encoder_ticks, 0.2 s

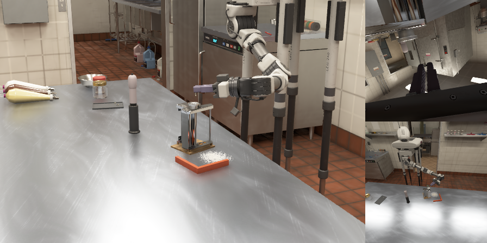R joints -94 62 58 60 48 90 81, 637 454 240, 73 -67 -12, 68 73 0, 6. Torso joints 667. Base. Camera 1280 1997 648, -34 -89 -30, -93 36 -1
974,2751,2713,2729,2591,3071,2968,6,667,0,0,2048

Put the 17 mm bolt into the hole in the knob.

983,2746,2714,2701,2594,3083,2993,0,667,0,0,2048
